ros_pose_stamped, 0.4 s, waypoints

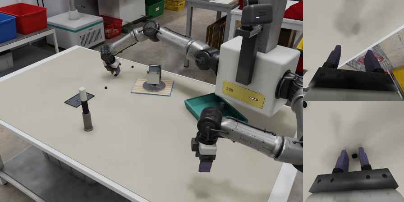R 138 -863 35, -44 -12 -89, -29 96 2, 30. L 551 109 166, 3 -3 -100, 71 71 0, 64. Base. Camera 1224 510 899, -61 -59 -53, -69 72 -1
right_pose: {position: {x: 0.1378, y: -0.8629, z: 0.0353}, orientation: {x: 0.142, y: -0.962, z: 0.026, w: 0.233}}
right_gripper: {position: 0.0297}
left_pose: {position: {x: 0.5507, y: 0.1088, z: 0.1658}, orientation: {x: 0.382, y: 0.924, z: -0.010, w: 0.021}}
left_gripper: {position: 0.0639}
base: {forward: 0.0000, left: 0.0000, turn_left: 0.000}

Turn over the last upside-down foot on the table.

right_pose: {position: {x: 0.1464, y: -0.8600, z: 0.0419}, orientation: {x: 0.118, y: -0.905, z: 0.051, w: 0.406}}
right_gripper: {position: 0.0305}
left_pose: {position: {x: 0.5507, y: 0.1090, z: 0.1658}, orientation: {x: 0.382, y: 0.924, z: -0.010, w: 0.021}}
